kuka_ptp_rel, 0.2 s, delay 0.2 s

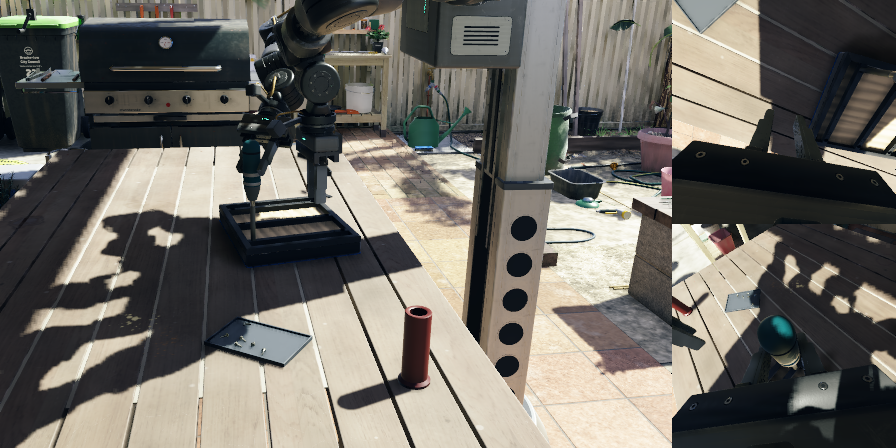R joints 66 8 -100 96 -21 -33 -98, 491 155 201, 34 70 -63, 90 -43 1, 36. L joints 85 44 -113 129 -71 -19 7, 368 281 181, 0 0 -100, 25 -97 0, 28. Torso joints 858. Base. Camera 453 1438 543, -10 -93 -34, -99 10 2

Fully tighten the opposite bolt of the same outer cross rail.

R: PTP_REL {A1 -0.29, A2 -0.02, A3 -0.20, A4 -0.35, A5 0.46, A6 0.15, A7 -0.45}
R: GRIP(0.4)
L: PTP_REL {A1 0.02, A2 -0.04, A3 0.00, A4 0.04, A5 -0.03, A6 0.00, A7 0.08}
